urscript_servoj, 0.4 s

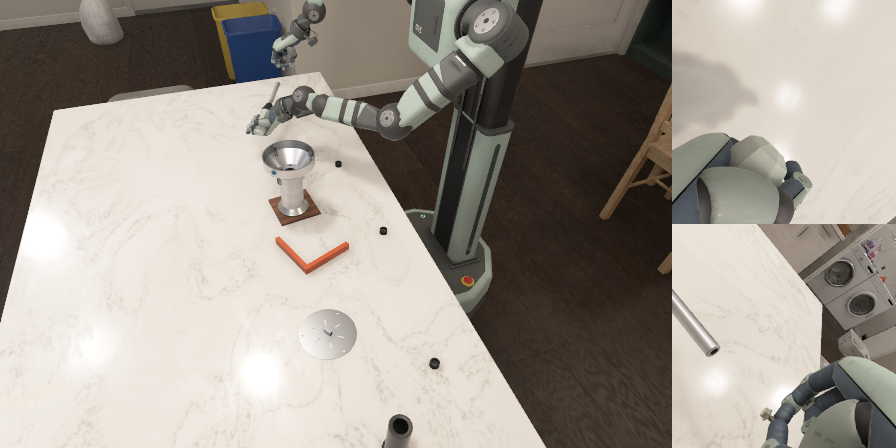R joints 139 13 -13 131 3 33 0, 438 -332 935, 1 -6 -100, 95 -31 3, 0, tips 15 35 90, 16 45 91, 6 38 53, -8 36 47. L joints 42 -6 112 63 -6 43 57, 612 -149 871, 94 -33 6, 0 19 98, 0, tips 31 -52 87, 17 -30 65, 5 -27 61, -7 -24 58. Torso joints 769. Base. Camera 732 1052 1613, -23 -68 -70, -95 32 -1
servoj([2.4252, 0.2184, -0.2264, 2.2941, 0.0609, 0.5778, -0.0047]) # right
rq_move(255) # right
set_thumb([0.015, 0.035, 0.090]) # right
set_index([0.016, 0.045, 0.091]) # right
set_middle([0.006, 0.038, 0.053]) # right
set_ring([-0.008, 0.036, 0.047]) # right
servoj([0.7295, -0.0966, 1.9601, 1.1035, -0.1090, 0.7477, 0.9892]) # left
rq_move(255) # left
set_thumb([0.031, -0.052, 0.087]) # left
set_index([0.017, -0.030, 0.065]) # left
set_middle([0.005, -0.027, 0.061]) # left
set_ring([-0.007, -0.024, 0.058]) # left
set_torso([0.769])
set_base([0.000, 0.000, 0.0000])

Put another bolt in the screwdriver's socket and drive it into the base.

servoj([2.3918, 0.1633, -0.1769, 2.2795, 0.1243, 0.5722, 0.1225]) # right
set_thumb([0.017, 0.044, 0.084]) # right
set_index([0.018, 0.035, 0.084]) # right
set_middle([0.006, 0.037, 0.053]) # right
set_ring([-0.008, 0.035, 0.048]) # right
servoj([0.7182, -0.0873, 1.9095, 1.1034, -0.2180, 0.6926, 0.9920]) # left
set_thumb([0.028, -0.063, 0.081]) # left
set_index([0.017, -0.036, 0.043]) # left
set_middle([0.005, -0.037, 0.046]) # left
set_ring([-0.008, -0.034, 0.041]) # left
set_base([0.000, 0.000, 0.0001])
